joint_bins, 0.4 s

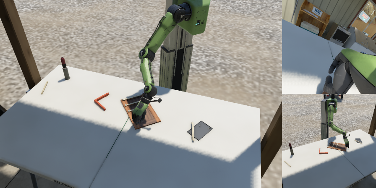R joints 2 45 66 -48 77, 435 -634 73, 14 -16 -98, 35 -91 20, 1, tips 18 35 106, 18 59 108, 7 43 74, -10 41 66. Torso joints 789. Base. Camera 1364 -1079 1197, -68 34 -65, 45 89 -1

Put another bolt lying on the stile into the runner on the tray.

101 132 144 102 189 3 128 128 128 128 128 128 128 128 128 128 128 128 128 128 128 128
